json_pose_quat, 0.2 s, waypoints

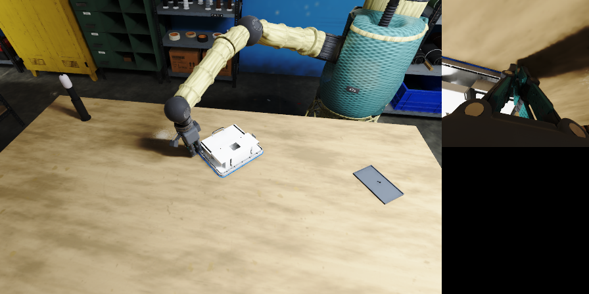R 935 -437 31, -19 7 -98, -34 -94 0, 6. Base. Camera 1423 15 750, -57 -38 -73, -55 84 -1
{"arm": {"position": [0.935, -0.437, 0.031], "rotation": [0.016, -0.980, 0.173, 0.098], "gripper": 0.006}, "base": [0.000, 0.000, 0.000]}

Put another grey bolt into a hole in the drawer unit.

{"arm": {"position": [0.933, -0.437, 0.031], "rotation": [0.014, -0.982, 0.173, 0.077], "gripper": 0.000}}
